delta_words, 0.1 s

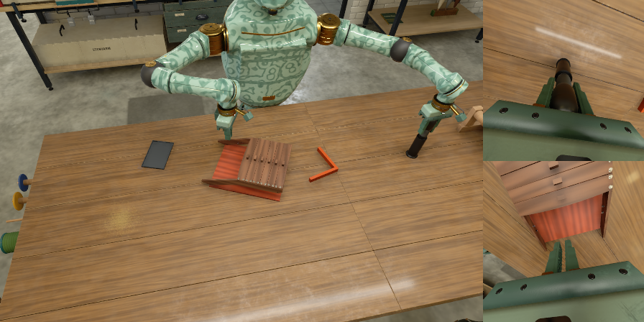R -47 906 886, 0 100 0, -29 0 -96, 8. L 722 922 934, 0 100 -1, -97 0 -25, 34. Base. Camera 1068, 0 77 64, 100 0 0

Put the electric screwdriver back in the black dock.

R right 0 open 1 L near 1 tipaway 0 close 34 B500500500
